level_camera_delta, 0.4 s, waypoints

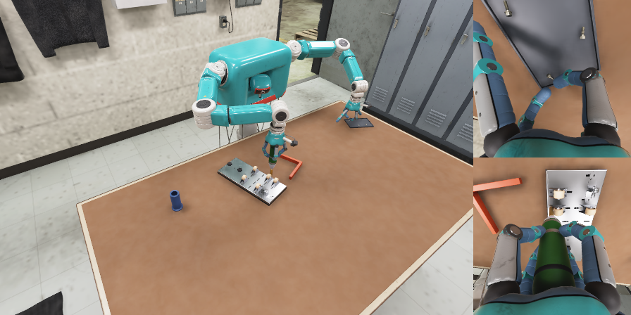R 158 735 886, -3 100 -1, -100 -3 -6, 28, tips 0 -21 121, 22 0 122, 0 20 123, -19 0 122. L 689 873 1400, -1 100 1, 45 1 -89, 10, tips 0 12 111, 95 0 110, 0 -11 111, -96 0 108. Base. Camera 895, 0 65 76, 100 0 0

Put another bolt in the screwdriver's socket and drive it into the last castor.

R499462499500500500485t500531479i457494463m501459465r540494466 L500517501503501501501t500500500i502500498m500500500r500500500 B500500500
